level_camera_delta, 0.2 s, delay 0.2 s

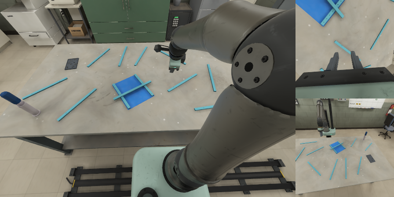R 135 423 508, 5 92 38, 13 -39 91, 34. Base. Camera 671, 0 82 57, 100 0 0

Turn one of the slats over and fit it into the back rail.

R589536516510460479500
